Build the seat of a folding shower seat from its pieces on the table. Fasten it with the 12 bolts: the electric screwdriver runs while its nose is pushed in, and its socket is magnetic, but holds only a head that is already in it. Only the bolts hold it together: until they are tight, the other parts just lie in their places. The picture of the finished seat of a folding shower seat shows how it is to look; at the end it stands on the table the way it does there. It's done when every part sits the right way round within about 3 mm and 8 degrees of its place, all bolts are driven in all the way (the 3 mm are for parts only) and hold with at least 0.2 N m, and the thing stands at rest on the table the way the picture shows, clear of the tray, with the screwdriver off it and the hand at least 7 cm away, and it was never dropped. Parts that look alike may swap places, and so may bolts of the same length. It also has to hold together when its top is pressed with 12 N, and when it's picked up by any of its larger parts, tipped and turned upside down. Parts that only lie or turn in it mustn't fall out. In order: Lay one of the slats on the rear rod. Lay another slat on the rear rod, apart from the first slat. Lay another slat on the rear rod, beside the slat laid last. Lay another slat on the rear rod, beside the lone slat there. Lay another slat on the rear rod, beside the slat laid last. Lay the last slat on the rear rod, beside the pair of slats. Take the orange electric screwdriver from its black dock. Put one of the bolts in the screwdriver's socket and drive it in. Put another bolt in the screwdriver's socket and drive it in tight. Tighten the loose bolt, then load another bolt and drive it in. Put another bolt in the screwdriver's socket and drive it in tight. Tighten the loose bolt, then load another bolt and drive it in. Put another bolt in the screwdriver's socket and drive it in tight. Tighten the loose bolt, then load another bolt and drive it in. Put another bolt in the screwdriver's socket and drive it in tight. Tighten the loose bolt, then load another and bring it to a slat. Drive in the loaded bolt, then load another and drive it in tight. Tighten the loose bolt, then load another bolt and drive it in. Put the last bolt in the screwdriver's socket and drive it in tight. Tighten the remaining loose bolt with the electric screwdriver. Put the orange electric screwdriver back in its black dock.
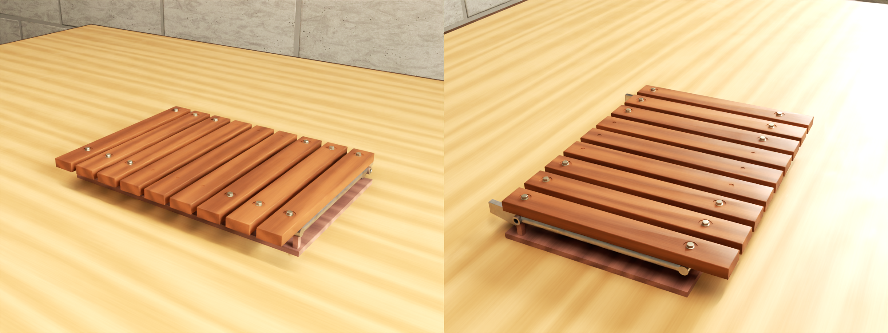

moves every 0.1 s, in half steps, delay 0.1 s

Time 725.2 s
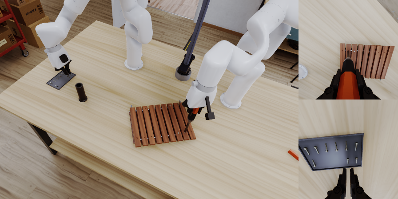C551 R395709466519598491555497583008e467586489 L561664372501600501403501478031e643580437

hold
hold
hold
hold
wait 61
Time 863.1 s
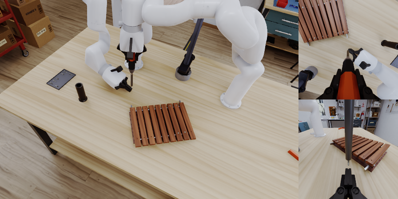C551 R489703434582529451448500414000e470586486 L492648431500600501400499503031e599593427

hold
hold
hold
hold
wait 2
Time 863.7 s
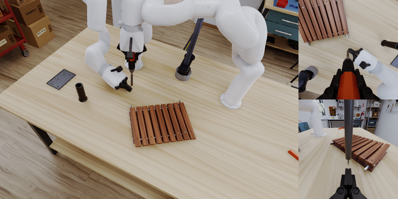C551 R489703434582529451448500414000e470586486 L492648431500600501400499503031e598594427

hold
hold
hold
hold
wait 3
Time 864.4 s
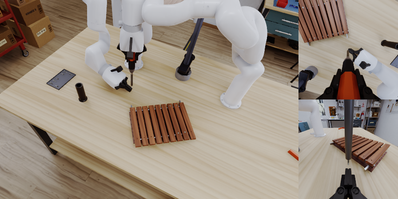C551 R489703434582529451448500414000e470586486 L492648431500600501400499503031e598594427

hold
hold
hold
hold
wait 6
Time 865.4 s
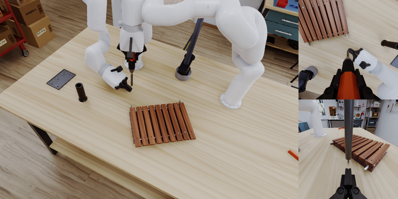C551 R489703434582529451448500414000e470586486 L492648431500600501400499503031e598594427

hold
hold
hold
hold
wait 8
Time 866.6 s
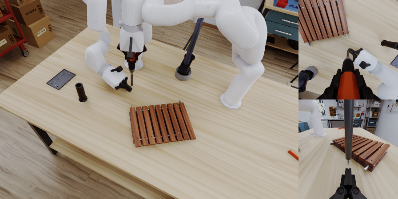C551 R489703434582529451448500414000e470586486 L492648431500600501400499503031e598594427

hold
hold
hold
hold
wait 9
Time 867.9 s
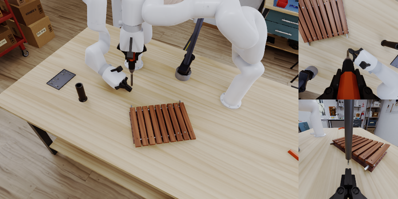C551 R489703434582529451448500414000e470586486 L492648431500600501400499503031e598594427

hold
hold
hold
hold
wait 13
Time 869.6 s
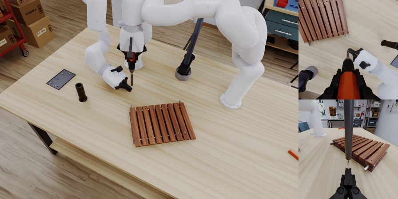C551 R489703434582529451448500414000e470586486 L492648431500600501400499503031e598594427

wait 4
R500500500500500500514
R500500500500500500513
hold
hold
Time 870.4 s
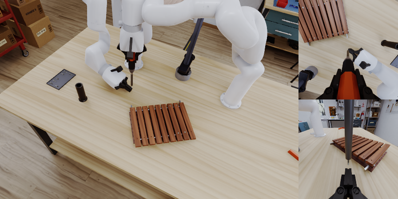C551 R489703434582529451448500414007e470586486 L492648431500600501400499503031e598594427

hold
R487494508
R468488519
R447486528503500507500 L500492498
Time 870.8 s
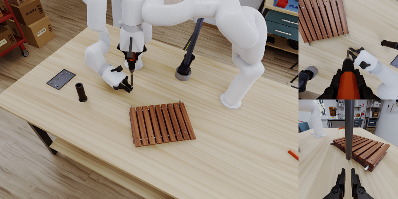C551 R487703435582529451448500414013e470585487 L492648431500600501400499503031e598594427

R436490532508500511503 L503482496
R418494533515500521500 L514482488500498500500
R403500537521498530500 L532490475500496500500
R393500537524498538494 L556500456500494500500
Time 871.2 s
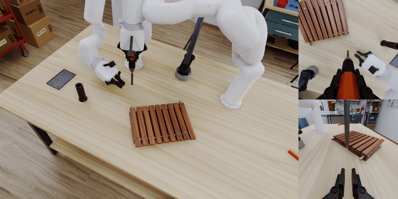C551 R472701442578541453448501415016e474583494 L494645430500600502400499502031e602591426

R394500541526498539500 L576504442500492500500
R392498541526498539500 L588506435500490500500
R392500539526498539500 L590506432500488500500
R390502539526498539500 L593504430500490500500
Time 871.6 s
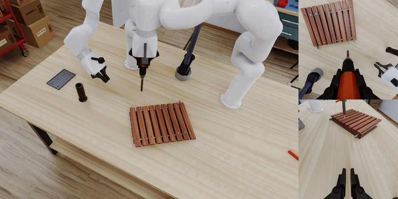C551 R453701449565565462448502414010e479581499 L508647420499600501400499497031e615585427

R390502539526498539500 L595502428500490498500
R388502538526498539500 L595504430500490498500
R388500538526498539503 L592506432500490498500
R388500540528500539500 L593508428498490500500
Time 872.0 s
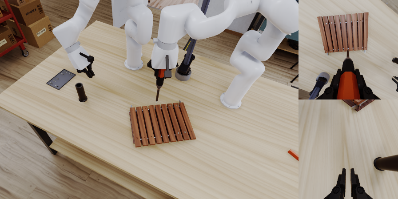C551 R430701457545586476449503414010e480581500 L528648405499600502401499489031e631580432

R388500540528500541500 L592508424500488500500
R388500540528498541497 L593506426500488500500
R388500538526498541500 L593508430500490498500
R386498538526498539500 L592508432498490498500
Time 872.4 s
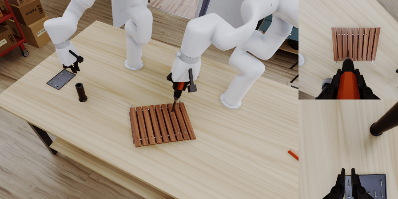C551 R403701466516599496448505415009e477582498 L550650389499600502402499481031e645580440

R397498538524498536500 L589506429500490500500
R414506532521498532500 L577508440500490500500
R442522521515500523500 L556512456
R470538511508500513500 L530520481498498498500
